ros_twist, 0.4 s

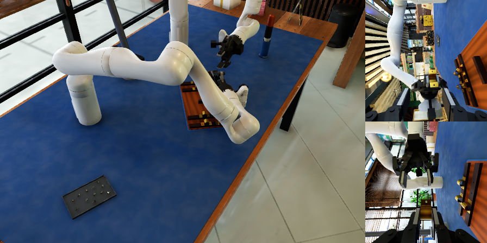R 441 14 908, -71 70 -5, 3 -4 -100, 18. L 412 115 927, 7 -100 -5, 6 5 -100, 52. Camera 875 -878 1617, -40 60 -70, 84 55 0

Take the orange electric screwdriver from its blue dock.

right_twist: {linear: {x: -0.020, y: 0.038, z: -0.030}, angular: {x: -0.71, y: -0.62, z: -0.01}}
right_gripper: {position: 0.013}
left_twist: {linear: {x: 0.016, y: 0.121, z: 0.156}, angular: {x: 0.47, y: -0.61, z: -0.11}}
left_gripper: {position: 0.052}
